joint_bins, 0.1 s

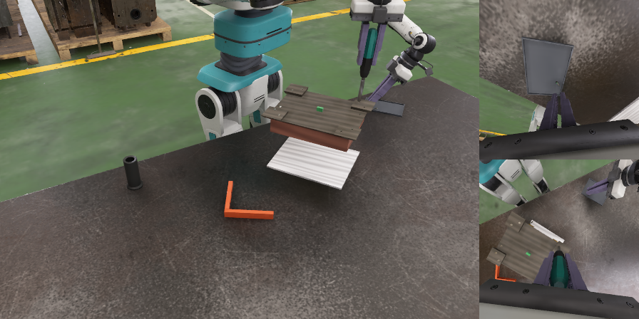R joints 100 15 -86 68 -81 100 -75, 530 -68 325, -3 3 -100, 77 64 0, 27. L joints 57 40 -72 66 -85 92 59, 434 242 44, -40 -31 -86, 60 -80 1, 8. Torso joints 408. Base. Camera 1045 -1125 802, -56 58 -59, 72 69 0

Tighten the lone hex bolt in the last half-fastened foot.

128 128 128 128 128 128 128 0 128 128 128 128 128 128 128 18 128 128 128 128
